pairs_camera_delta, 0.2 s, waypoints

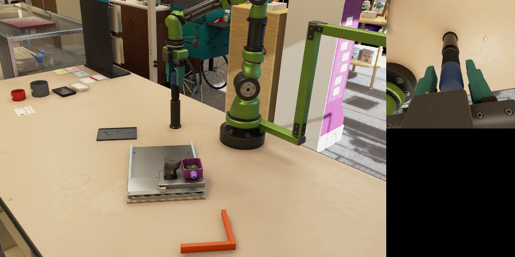R -68 -185 1437, -3 90 43, -66 -34 67, 48. Camera 658, 2 -90 -44

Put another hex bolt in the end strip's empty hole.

position x=-2 y=-32 z=-16 rotation rx=-0.5 ry=+0.8 rz=+0.6
